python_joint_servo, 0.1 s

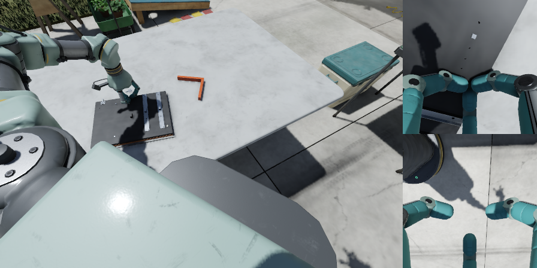R joints 133 66 -126 122 -106 102 -98, 384 -344 1029, 0 0 -100, 43 -90 0, 43, tips 0 -30 133, 26 15 133, -25 14 133. L joints 82 77 -110 81 -107 73 76, 392 586 783, -1 0 -100, -6 100 0, 6, tips 0 11 133, 9 -6 133, -9 -6 133. Torso joints 353. Base. Head 30 59. Camera 84 35 1373, 45 26 -85, 50 -87 0
right.servo_j([2.325, 1.144, -2.204, 2.122, -1.846, 1.780, -1.705])
right.gripper.move(0.043)
right.move_thumb(0.000, -0.030, 0.133)
right.move_index(0.026, 0.015, 0.133)
right.move_middle(-0.025, 0.014, 0.133)
left.servo_j([1.425, 1.351, -1.925, 1.407, -1.875, 1.275, 1.320])
left.gripper.move(0.006)
left.move_thumb(0.000, 0.011, 0.133)
left.move_index(0.009, -0.006, 0.133)
left.move_middle(-0.009, -0.006, 0.133)
torso.move(0.353)
base.move(0.000, 0.000, 0.000)
head.move(0.523, 1.021)

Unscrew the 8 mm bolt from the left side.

right.move_middle(-0.026, 0.015, 0.133)
left.servo_j([1.431, 1.350, -1.932, 1.409, -1.878, 1.275, 0.966])
left.move_middle(-0.009, -0.005, 0.133)
head.move(0.521, 1.021)
